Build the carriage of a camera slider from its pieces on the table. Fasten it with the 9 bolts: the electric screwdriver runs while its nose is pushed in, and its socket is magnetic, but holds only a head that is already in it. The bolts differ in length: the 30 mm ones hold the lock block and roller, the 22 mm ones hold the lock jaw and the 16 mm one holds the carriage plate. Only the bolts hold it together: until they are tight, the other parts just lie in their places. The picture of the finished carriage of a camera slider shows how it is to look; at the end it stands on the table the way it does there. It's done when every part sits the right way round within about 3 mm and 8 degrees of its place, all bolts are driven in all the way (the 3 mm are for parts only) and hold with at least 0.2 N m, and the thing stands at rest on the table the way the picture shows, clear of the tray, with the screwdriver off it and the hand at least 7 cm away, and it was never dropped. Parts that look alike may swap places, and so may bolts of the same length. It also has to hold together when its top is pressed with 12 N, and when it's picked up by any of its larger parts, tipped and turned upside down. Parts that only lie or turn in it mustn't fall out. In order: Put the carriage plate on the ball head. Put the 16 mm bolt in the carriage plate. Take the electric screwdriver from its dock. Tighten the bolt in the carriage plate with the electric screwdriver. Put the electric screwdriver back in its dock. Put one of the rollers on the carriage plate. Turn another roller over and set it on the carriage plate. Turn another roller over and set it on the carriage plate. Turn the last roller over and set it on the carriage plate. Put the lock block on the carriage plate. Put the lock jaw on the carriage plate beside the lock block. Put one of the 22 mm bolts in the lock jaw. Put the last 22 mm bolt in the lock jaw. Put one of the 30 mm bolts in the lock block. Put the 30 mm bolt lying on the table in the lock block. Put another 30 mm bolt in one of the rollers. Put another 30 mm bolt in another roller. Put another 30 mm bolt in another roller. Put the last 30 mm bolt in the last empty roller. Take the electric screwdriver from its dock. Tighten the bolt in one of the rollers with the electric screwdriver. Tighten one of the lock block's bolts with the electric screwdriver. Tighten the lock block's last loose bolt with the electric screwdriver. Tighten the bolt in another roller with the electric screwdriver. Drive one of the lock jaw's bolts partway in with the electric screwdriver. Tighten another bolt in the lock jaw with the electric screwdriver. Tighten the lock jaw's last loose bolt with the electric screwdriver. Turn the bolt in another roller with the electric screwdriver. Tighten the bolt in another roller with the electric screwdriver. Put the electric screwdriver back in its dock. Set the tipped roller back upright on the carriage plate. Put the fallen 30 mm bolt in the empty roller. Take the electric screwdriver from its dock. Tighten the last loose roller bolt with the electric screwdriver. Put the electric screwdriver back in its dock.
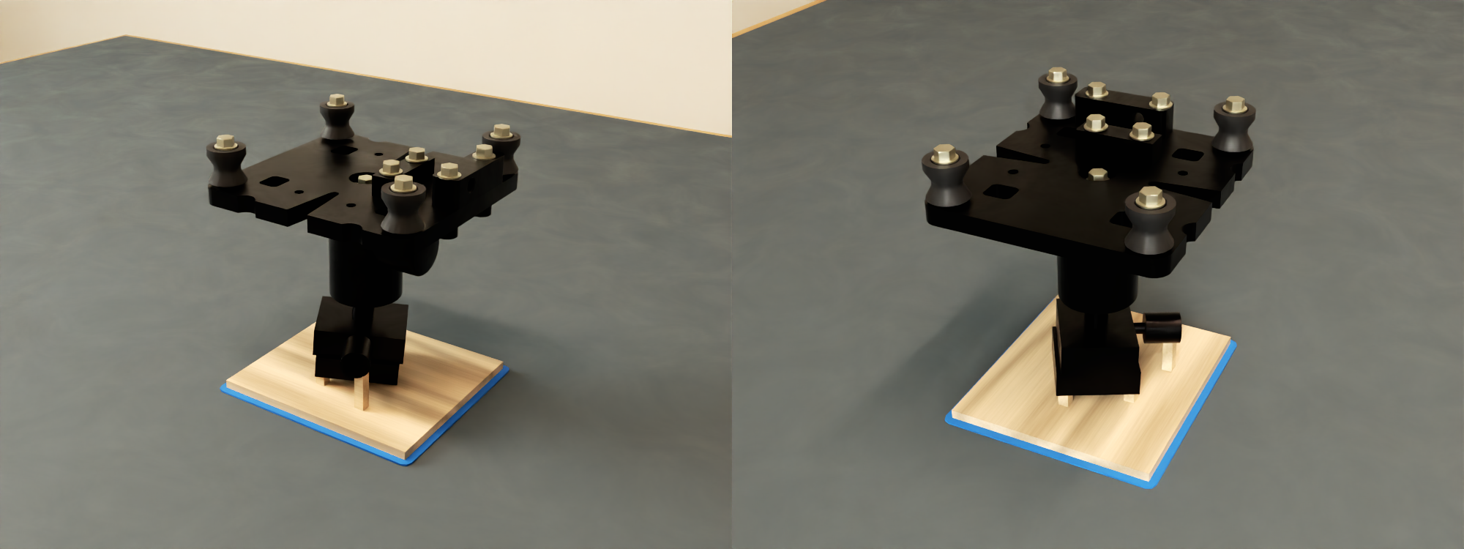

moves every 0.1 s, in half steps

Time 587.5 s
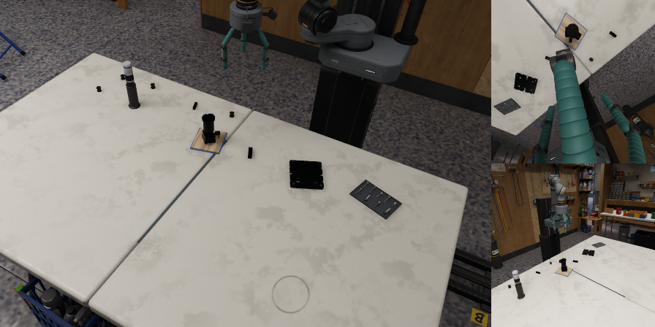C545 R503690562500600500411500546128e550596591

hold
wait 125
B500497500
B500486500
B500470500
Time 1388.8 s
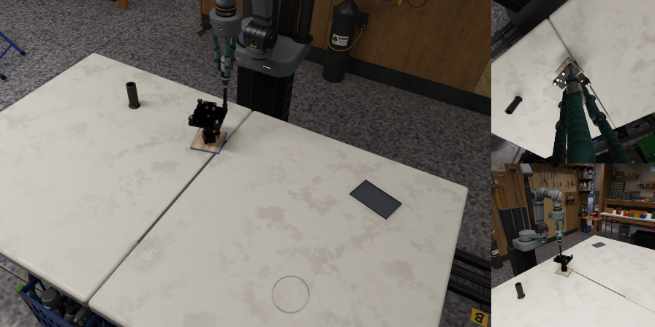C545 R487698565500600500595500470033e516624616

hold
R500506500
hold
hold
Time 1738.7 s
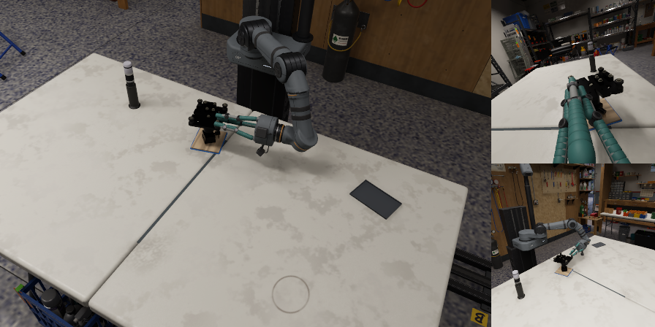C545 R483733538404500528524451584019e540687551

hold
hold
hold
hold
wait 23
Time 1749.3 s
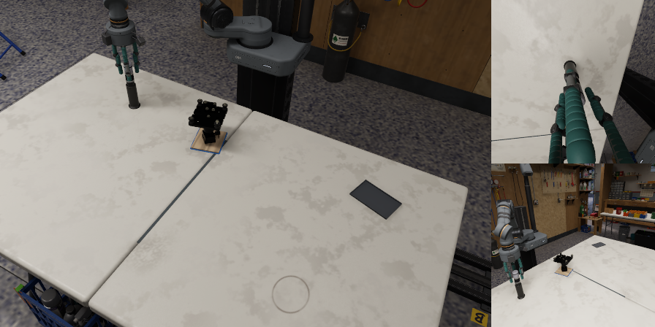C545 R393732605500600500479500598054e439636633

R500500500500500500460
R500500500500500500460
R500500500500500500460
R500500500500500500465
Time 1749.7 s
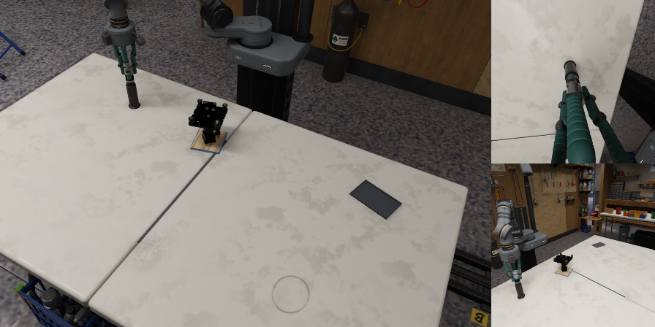C545 R393732605500600500479500598033e439636633

hold
hold
hold
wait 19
R500494500
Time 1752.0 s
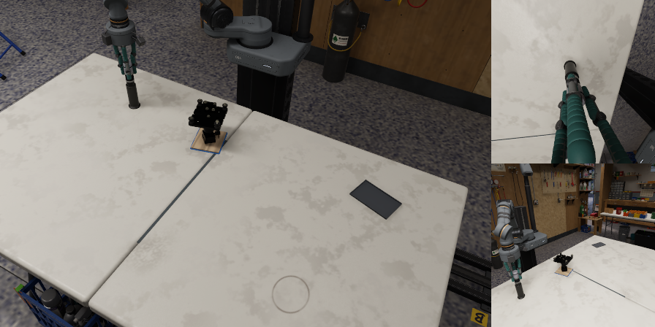C545 R392732605500600500479500598033e439636633

R500478500
R500460500
R500448500
R500446500
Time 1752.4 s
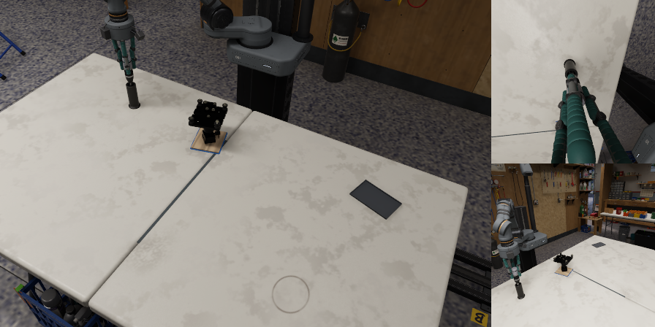C545 R393725605500600500479500598033e441634634

R498444499
R500444500
R500446500
R501446503
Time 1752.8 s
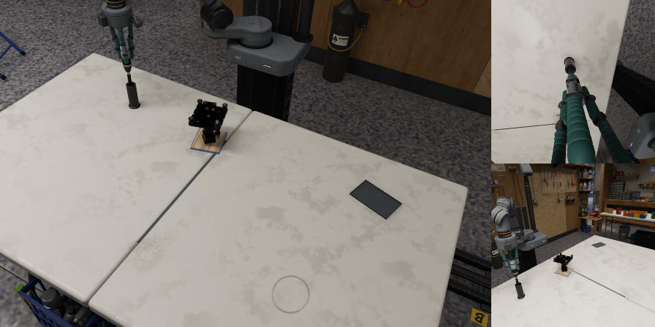C545 R392713605500600500479500598033e443633635

R501446503
R504446498
R513452487
R529462476
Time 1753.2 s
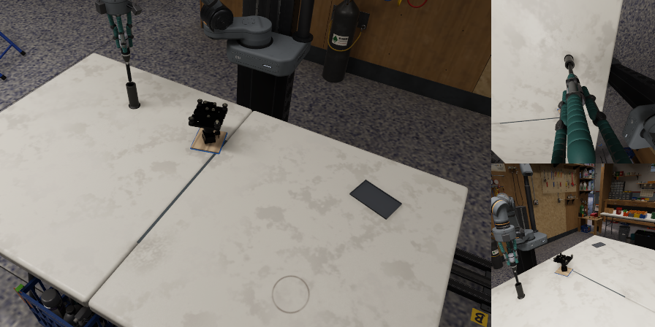C545 R394702604500600500479501598033e444632634

R555474461
R572480449
R578480443
R577478442
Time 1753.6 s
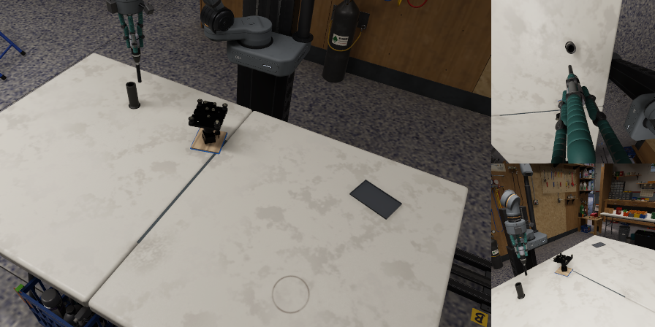C545 R407697594500600500479500598033e453628631

R573478444e532494482
R573478444
R573478444
R576480444
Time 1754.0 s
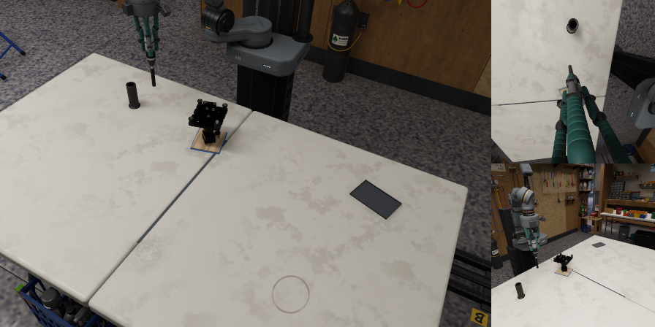C545 R423692582500600500479500598033e461627626

R577484445
R576486446
R576486446
R577488445
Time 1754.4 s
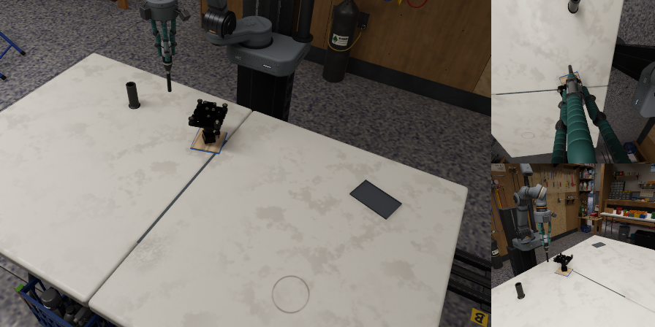C545 R439689570500600500479500598033e468626620

R577492442
R578494440
R578496440
R577496442
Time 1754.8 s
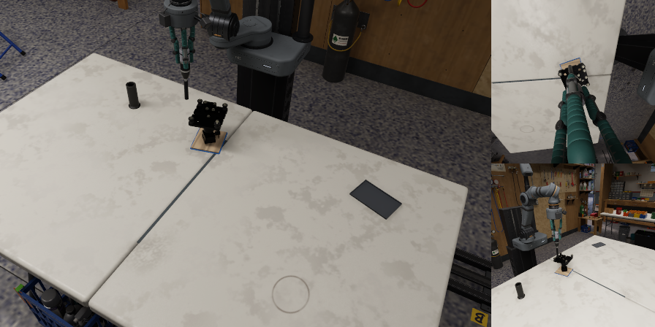C545 R456688557500600500479500598033e475626612

R581496442
R580496444
R576498446
R568502453
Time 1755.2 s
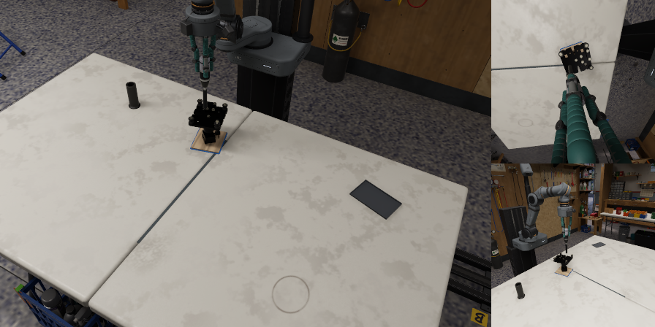C545 R473688545500600500479500598033e482628601

R551512464
R534520476
R515526488e498506496
R502524497
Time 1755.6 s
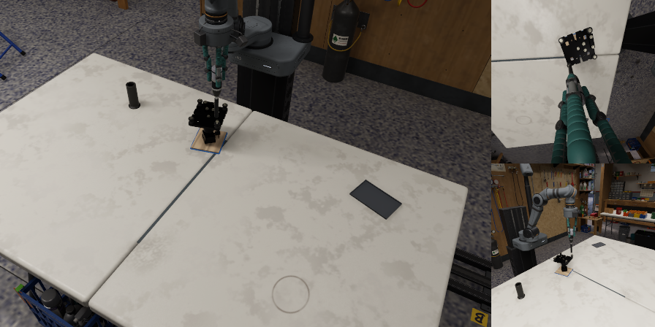C545 R481692539500600500479500598033e485630597

hold
hold
R502498501
hold
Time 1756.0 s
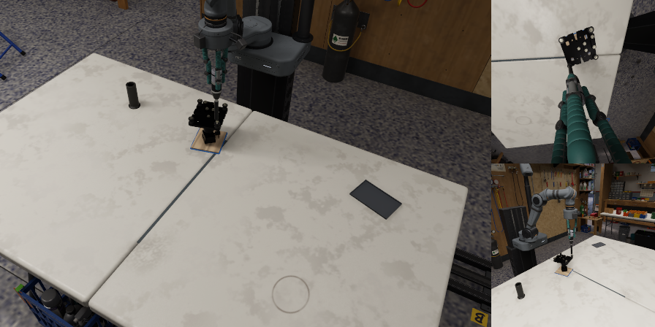C545 R481694539500600499479501598033e485630597

hold
R500498500
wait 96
R501498498
R502498497
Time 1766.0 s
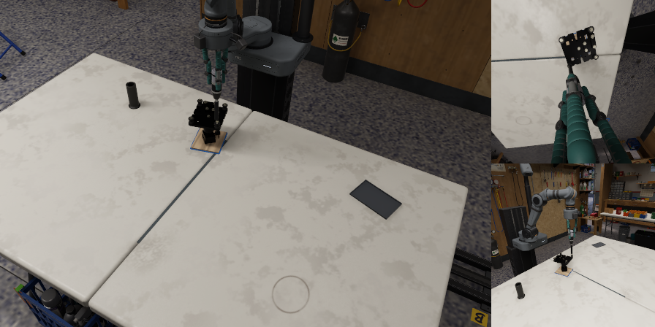C545 R481694539501600499479501598033e485630597

R502500497
R504500498
R503500499
R503502499
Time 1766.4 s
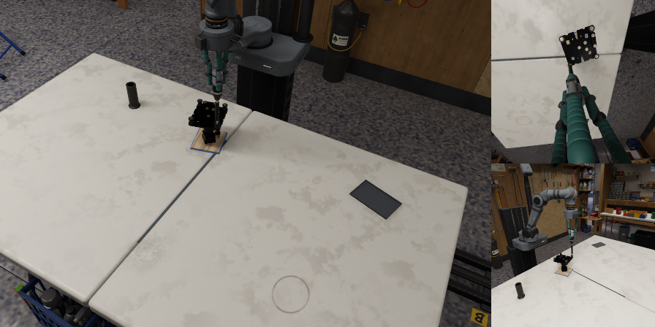C545 R482694538500600499479501598033e485630596

hold
hold
R499500502
hold
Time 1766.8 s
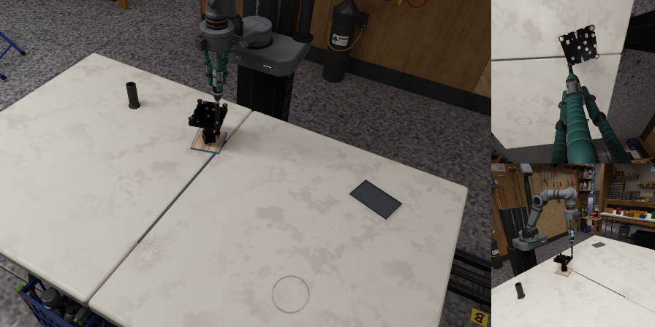C545 R482695538501600500479501598033e485630596

hold
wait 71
R500500500
hold
R500502500
